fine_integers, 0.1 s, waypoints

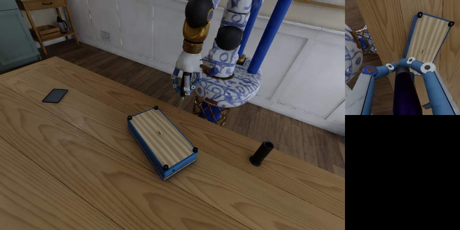R 375 -47 237, 0 -1 -100, 74 -67 1, 23, tips 0 -19 145, 17 -9 141, -1 21 141. Base. Camera 854 129 577, -67 -30 -68, -48 87 9
37489,-4678,23678,28640,12623,-16,2345,0,-1879,14505,1718,-854,14147,-53,2120,14120,0,0,0

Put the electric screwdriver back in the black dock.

37701,610,24057,28667,12637,419,860,0,122,13413,-755,-544,12956,1006,-515,12800,-5,39,1
